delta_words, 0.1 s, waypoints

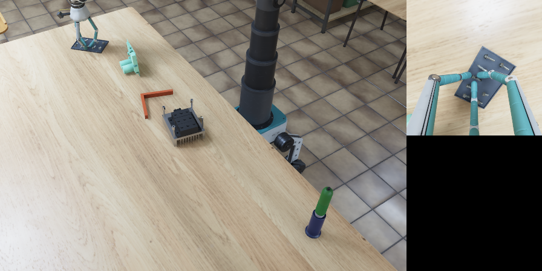R -517 1123 1650, 0 100 1, 22 -1 97, 16, tips 0 -14 199, 12 7 200, -13 7 200. Base. Camera 1141, 1 72 69, 100 -1 0

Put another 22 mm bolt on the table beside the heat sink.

R right 0 ccw 1 close 5t500502500i496498499m505498498 B500500500
